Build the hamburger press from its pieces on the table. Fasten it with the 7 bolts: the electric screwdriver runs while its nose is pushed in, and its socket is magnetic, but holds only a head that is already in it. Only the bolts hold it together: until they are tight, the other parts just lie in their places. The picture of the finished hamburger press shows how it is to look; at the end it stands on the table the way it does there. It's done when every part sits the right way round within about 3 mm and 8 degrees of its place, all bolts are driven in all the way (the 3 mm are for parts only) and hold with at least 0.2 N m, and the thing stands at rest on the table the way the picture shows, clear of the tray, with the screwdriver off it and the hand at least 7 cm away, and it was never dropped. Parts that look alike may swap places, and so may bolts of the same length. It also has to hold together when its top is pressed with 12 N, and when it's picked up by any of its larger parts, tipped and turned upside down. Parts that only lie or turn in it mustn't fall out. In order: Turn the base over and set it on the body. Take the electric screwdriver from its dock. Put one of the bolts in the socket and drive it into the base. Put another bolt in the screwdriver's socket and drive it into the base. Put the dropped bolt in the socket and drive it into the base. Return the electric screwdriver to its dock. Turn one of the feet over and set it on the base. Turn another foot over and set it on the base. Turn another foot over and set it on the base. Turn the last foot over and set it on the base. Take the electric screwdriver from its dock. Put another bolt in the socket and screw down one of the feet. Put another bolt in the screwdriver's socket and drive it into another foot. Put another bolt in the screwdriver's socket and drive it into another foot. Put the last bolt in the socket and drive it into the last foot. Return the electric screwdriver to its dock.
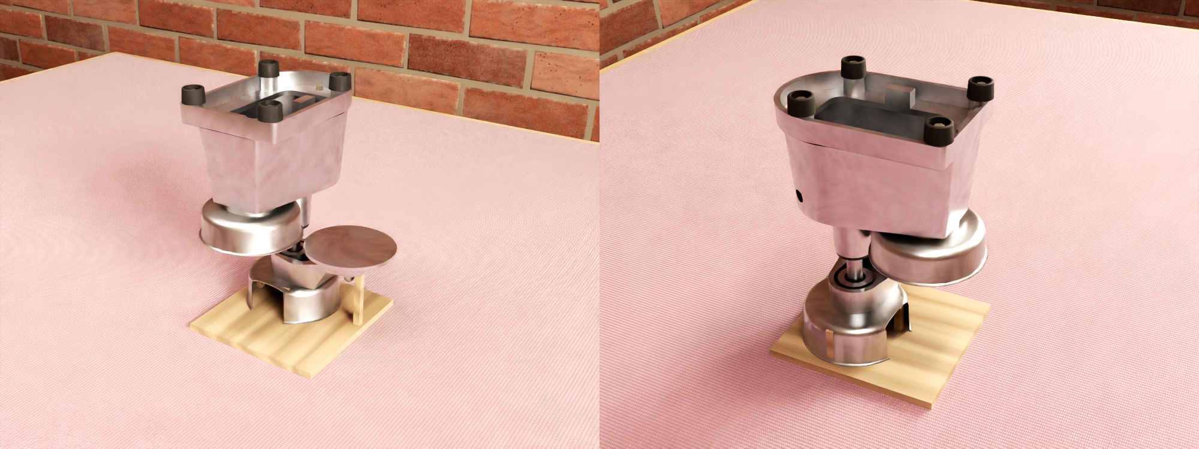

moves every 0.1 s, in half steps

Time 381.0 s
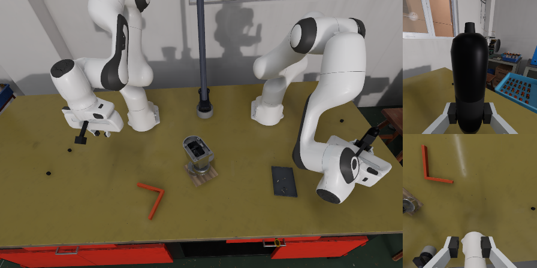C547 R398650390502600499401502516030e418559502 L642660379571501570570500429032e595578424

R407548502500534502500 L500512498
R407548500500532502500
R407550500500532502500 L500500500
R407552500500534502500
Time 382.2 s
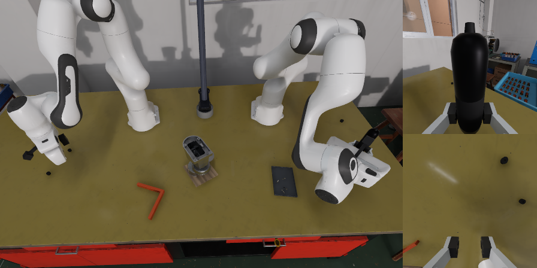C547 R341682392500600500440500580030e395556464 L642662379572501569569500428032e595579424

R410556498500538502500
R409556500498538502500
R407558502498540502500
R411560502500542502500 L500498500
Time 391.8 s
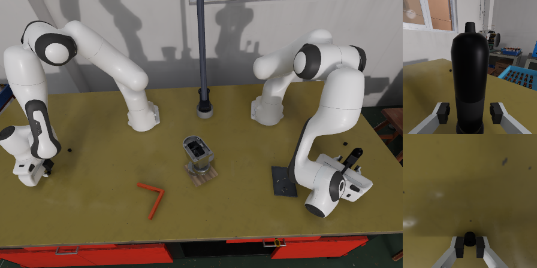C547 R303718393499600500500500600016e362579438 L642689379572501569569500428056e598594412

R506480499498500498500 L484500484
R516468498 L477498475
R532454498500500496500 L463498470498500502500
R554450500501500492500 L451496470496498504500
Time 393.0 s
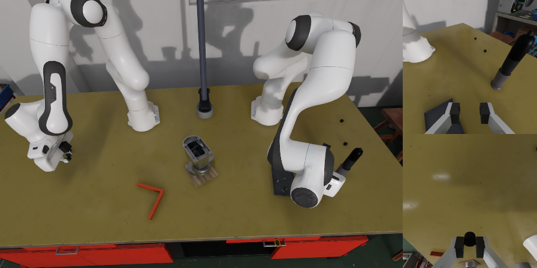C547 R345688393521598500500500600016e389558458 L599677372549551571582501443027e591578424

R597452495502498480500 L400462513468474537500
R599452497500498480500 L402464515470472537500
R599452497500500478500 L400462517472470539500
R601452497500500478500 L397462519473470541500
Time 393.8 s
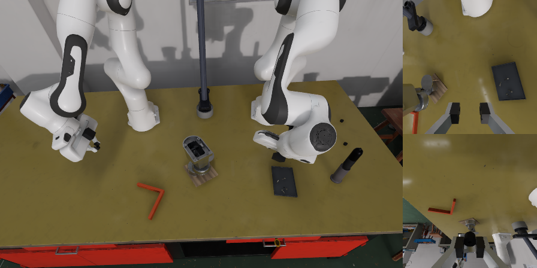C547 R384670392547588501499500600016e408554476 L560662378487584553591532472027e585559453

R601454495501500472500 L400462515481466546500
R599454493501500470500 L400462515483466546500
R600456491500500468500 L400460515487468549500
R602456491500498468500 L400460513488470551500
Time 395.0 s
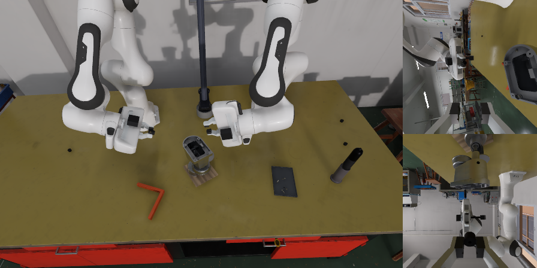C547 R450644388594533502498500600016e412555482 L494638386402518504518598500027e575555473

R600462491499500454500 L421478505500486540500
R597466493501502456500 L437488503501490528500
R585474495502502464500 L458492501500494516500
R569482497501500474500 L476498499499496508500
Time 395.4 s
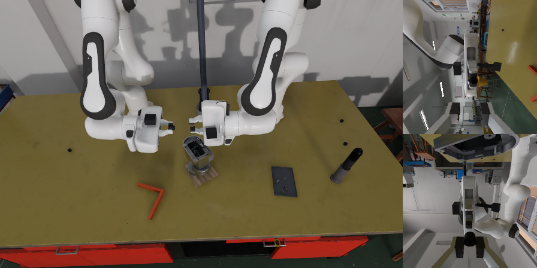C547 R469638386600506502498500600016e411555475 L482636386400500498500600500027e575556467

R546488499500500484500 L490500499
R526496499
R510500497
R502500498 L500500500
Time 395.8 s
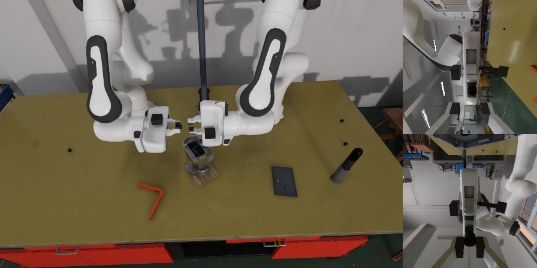C547 R474637386600501502498500600016e411555472 L481636386400500497500600500027e574556466

hold
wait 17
L498500502
L492502501
L484504500
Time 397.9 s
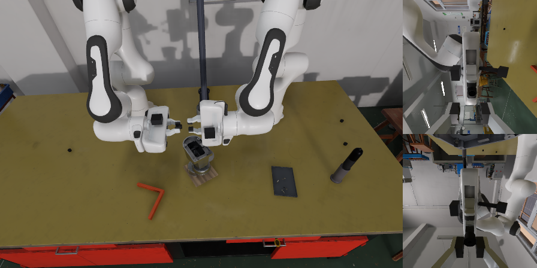C547 R474637386600501502498500600016e411555472 L481636386400500497500600500027e574557466

L478504500
L476502501
L478502502
L484504498
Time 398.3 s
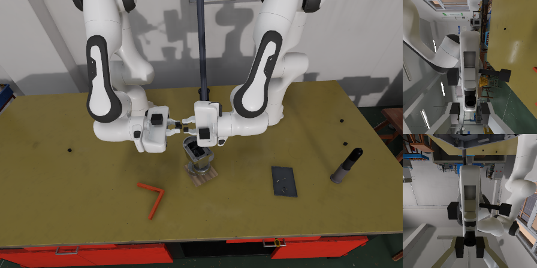C547 R474637386600501502498500600016e411555472 L476637386400500498500600500027e574557463

L490500499
L494500499
hold
hold
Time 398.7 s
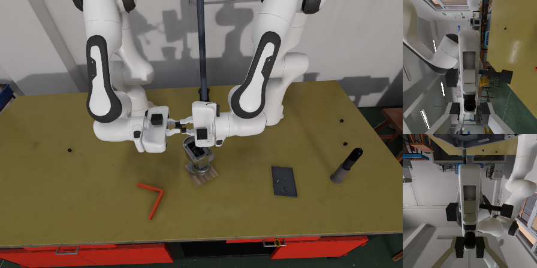C547 R474637386600501502498500600016e411555472 L475637386400500497500600500027e574557462

L500500500500500500473
hold
hold
hold
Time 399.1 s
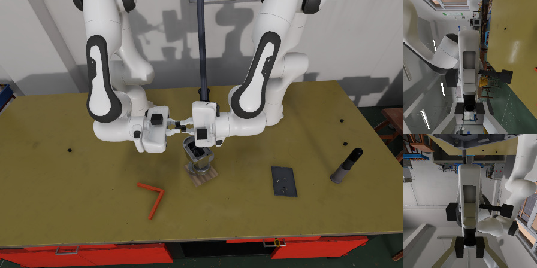C547 R474637386600501502498500600016e411555472 L475637386400500497500600500015e574557462

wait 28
R502500500500500500515
R500500500500500500511
hold
hold
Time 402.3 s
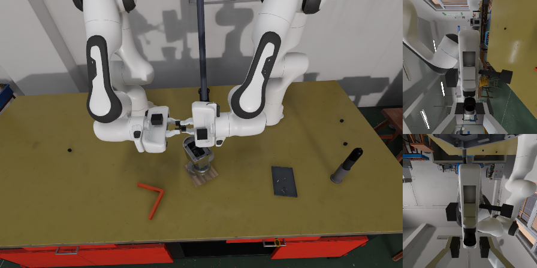C547 R474637386600501502498500600027e411555472 L475637386400500497500600500015e574557462

hold
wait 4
R494498501
R484498500 L502500500
R468500500500500502500 L506500501
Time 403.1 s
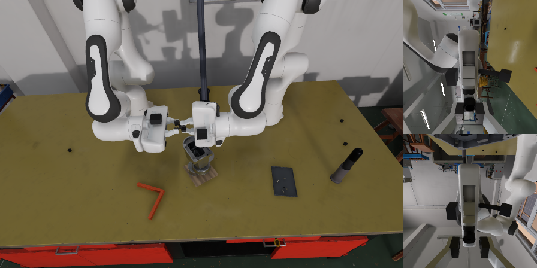C547 R473637386600501502498500600027e411555473 L475637386400500497500600500015e574557462

R451506503501500506500 L512500499500500496500
R433514509501500512500 L518504498501500488500
R420522515502500516503 L525512495503500476500
R407532522502500522500e505500527 L529522493502500462500
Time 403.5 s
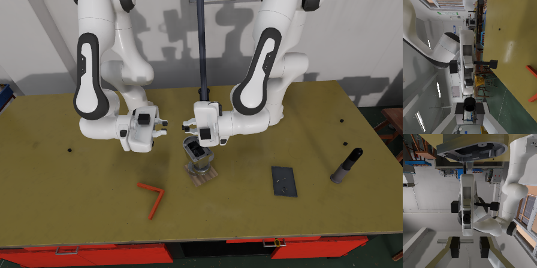C547 R459639388600509502498499600030e409555476 L478638386400508498508600502015e574557466

R400540527503500528500 L533528490501500452500
R400542529503500530500 L533532492502500444500
R400542527505500529500 L531534491502498442500
R402540528505500529500 L529534493503498440500
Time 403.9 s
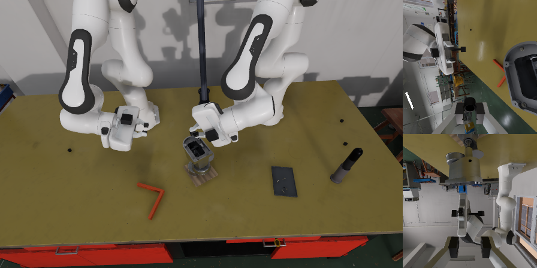C547 R439647394596528501500497600030e410555481 L485645384410544498544590504015e573556472

R402540528503500530500 L527534493501500440500
R403538526503500530500 L527532495500500442500
R401540523503500528500 L527532495500498444500
R401538521503500528500 L525530495500498446500
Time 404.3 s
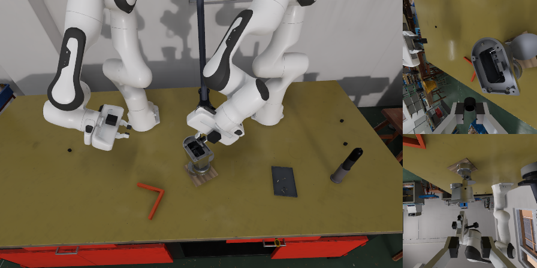C547 R418655399589546501501495600030e410555483 L491651383436577498577564505015e572556473

R399540521503500530500 L523530496502498446500
R401540523503502530500 L522532498502498448500
R400542527503502528500 L522532502501500450500
R400542527503502528500 L522532502501500450500
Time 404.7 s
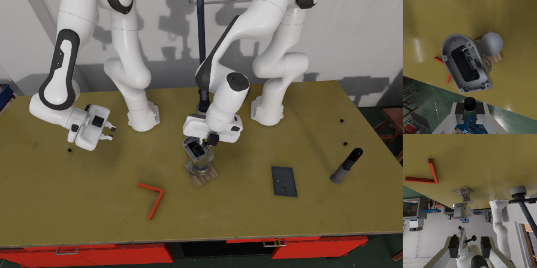C547 R398663404578563501504493600030e408555481 L496658382469595499595531507015e572556469

R398544527503502530500 L522530500501500452500
R400544527503502530500 L520530498500500462500
R400544529503502530500 L514530500499500474500
R400544527503502530500 L508526501500500486500
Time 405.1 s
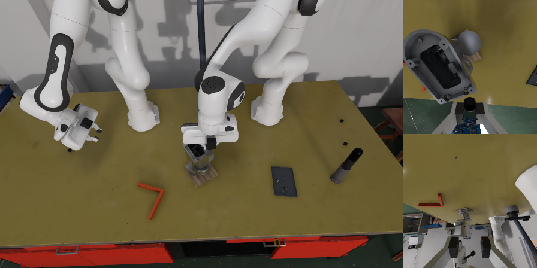C547 R377672410564577501507493600030e405554478 L500664382497600499600503508015e572558461

R400546527503502530500 L504524500501500494500e507506475
R401548525503504530500 L502516500500500498500
R403548526503504530500 L500510500
R403548526502504532500 L498504500
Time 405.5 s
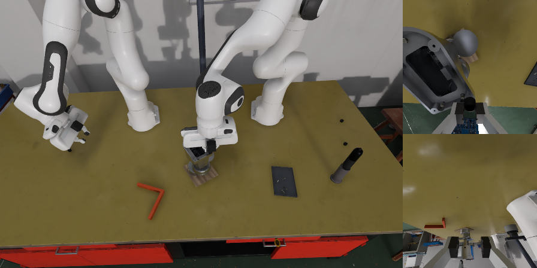C547 R356682416547588501511493599030e399555472 L500667382500600499600500508015e573559457

R403550526500504532500
R405552526500504532500
R404556528500504532500
R407558526500504534500
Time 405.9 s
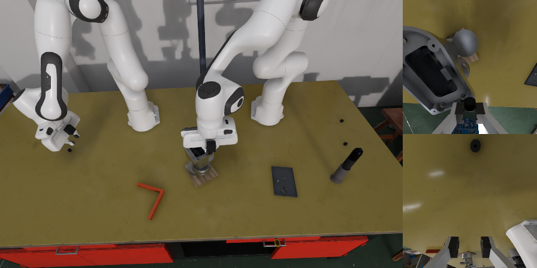C547 R337692422528596500515495599030e390557466 L500668382500600499600500508015e573559457

R409560526500504534500
R415560525500504532500
R425560522501504530500
R446554516499504524500e443532468
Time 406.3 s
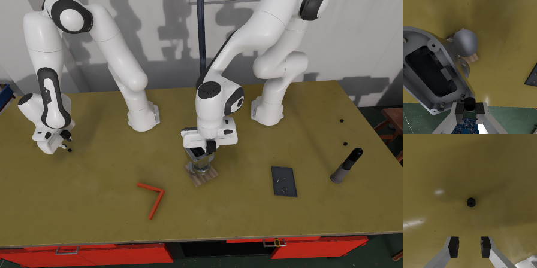C547 R321703426509600500518498598030e377562457 L500668382500600499600500508015e573559457

R464544512500502516500
R481530504
R492518499499500506500
R498508500
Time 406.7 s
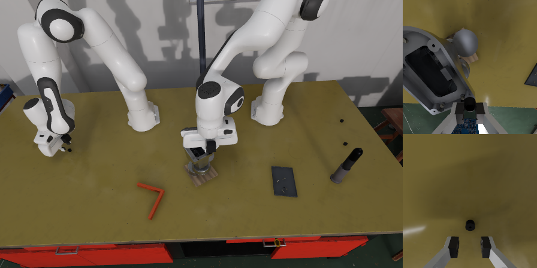C547 R314711428500600500519500598030e370566453 L500668382500600499600500508015e573559457

hold
hold
hold
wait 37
R500502500
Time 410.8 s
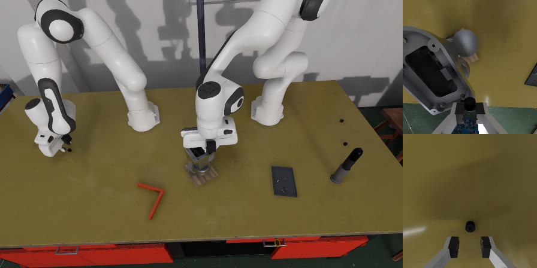C547 R314711428499600500519501598030e370567453 L500668382500600499600500508015e573559457

R500506500 L500502500
R500514500 L500506498
R502520500 L500508498
R502524500 L498506500
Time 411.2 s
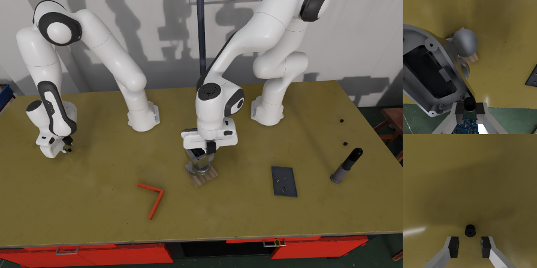C547 R315715428499600500519500598030e368568452 L500669382500600500600500508015e573559456

R500522502 L498504500
R500518502
R500512500
R500506500
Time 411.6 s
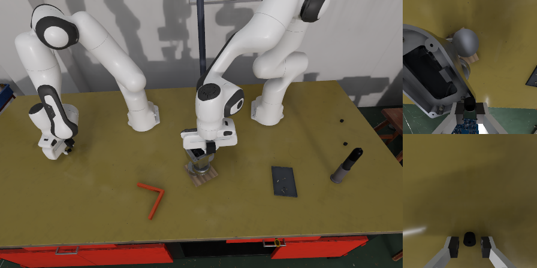C547 R315718428499600500519501598030e365571450 L500669382500600500600500508015e573559455

hold
hold
R500500500500500500470
hold
hold
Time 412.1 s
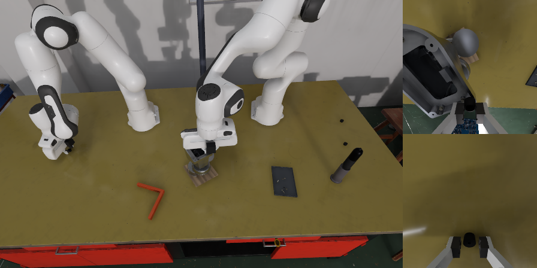C547 R315718428499600500519501598017e364571450 L500669382500600500600500508015e573560455

hold
hold
hold
hold
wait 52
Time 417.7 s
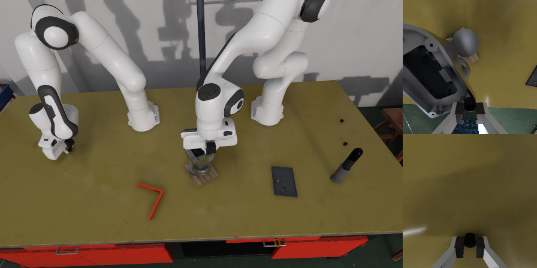C547 R315718428499600500519501598016e364571450 L500669382500600499600500508015e573559455

L500500500500500500514
R500496500 L500500500500500500513
R502490498
R506478497500500498500
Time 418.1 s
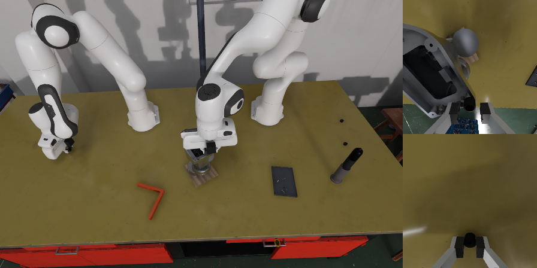C547 R315717428499600500519501598016e365570451 L500669382500600499600500508028e573560455

R515466494500500496500
R531454489501498492500 L500500500
R550446485502498486500
R566440481500498482500 L500496500
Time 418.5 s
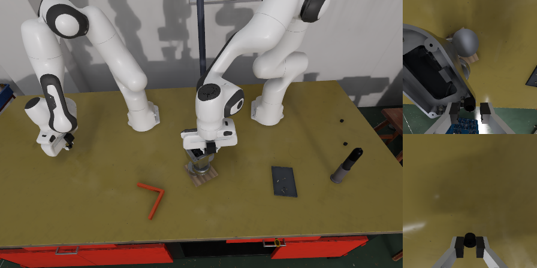C547 R323707426506600500519499598016e375564455 L500669382500600500600500508028e573560455

R579440476500496478500 L500492500
R585442473501494476500 L500482500
R585444473501496474500 L500472502500500502500
R587444473499496474500 L498462504499500510500
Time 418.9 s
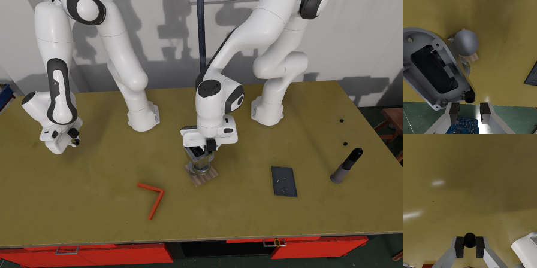C547 R340695421521598500516496599016e389557464 L500665382498600499600502508028e573559458

R589446474499496474500 L494458503500500518503
R591446476499496474500 L490456503499500530500
R593446474499496472500 L487456505500502540500
R596448472499496472500 L485456506499502546496
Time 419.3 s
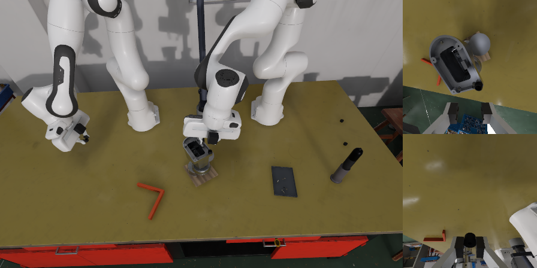C547 R359684415538592500512495599016e401555473 L498656383475597499597525506031e571556470

R598454472501496472500 L483458504499502550500
R598456472499496472500 L481460506498500554500
R594456472499496472500 L481464506500500556500
R594456470497498472500 L479466506498502558500
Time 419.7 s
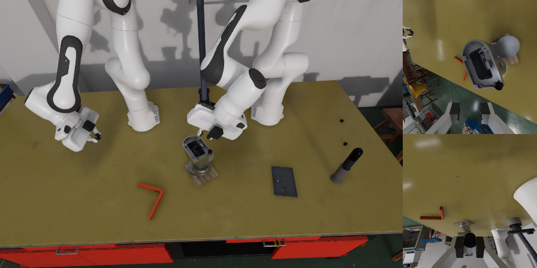C547 R378675410554584502508493599016e408555480 L494648384440580498580560505027e572556479

R594456470497498472500e521502514 L479468506497502560500
R596456470497496472500 L479468506499500560500
R592456470497496470500 L479470504499500560500
R592454472497498470500 L477472504499502560500
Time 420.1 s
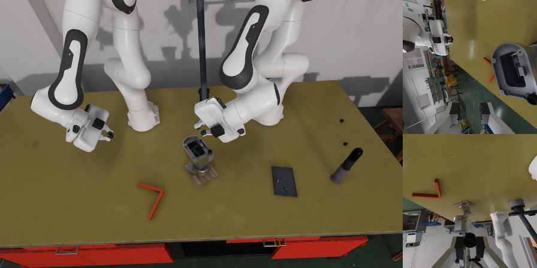C547 R398666404569572502505493600016e411555483 L490641385412547497547588503027e574555479

R592454472497498470500 L477476504499502560500
R596456472497498470500 L477478504498502556500
R596458472497498470500 L477482504498500552500
R596460472497498470500 L478486502499500542500
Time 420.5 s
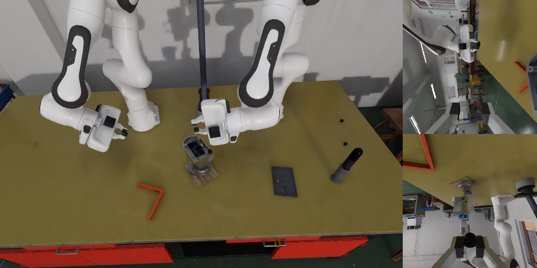C547 R417657398582557502502494600016e412555485 L485637386401510497510599500027e575556472

R593460474498498468500 L480490500501500530500
R595462474498500468500 L482494500500502516500
R598464472496500467500 L486498502
R599464475496500467500 L492500501
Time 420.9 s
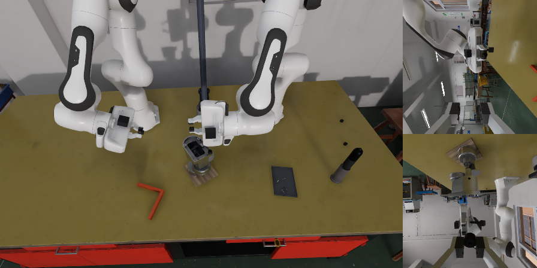C547 R438650393593538502499496600016e410555483 L482636386400500498500600500027e575556466

R599460479496500467500
R597458480498500468500 L500502500
R597460480498500468500
R593464482498500468500
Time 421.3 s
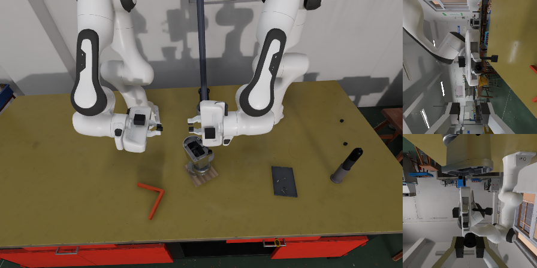C547 R455642389598519503498498600016e410555479 L481636386400500498500600500027e575557466

R588468484497500470500
R574474486497502475500
R557482490498502484500
R537490494
